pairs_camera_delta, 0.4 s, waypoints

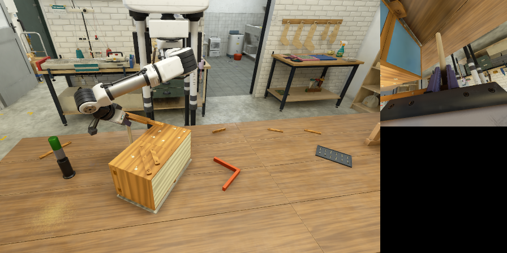R -275 -16 821, 26 29 92, -91 -24 33, 15. Base. Camera 1380, 2 -84 -54

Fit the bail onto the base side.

position x=+10 y=+50 z=-48 rotation rx=-0.4 ry=+0.0 rz=+0.1 grip=-15
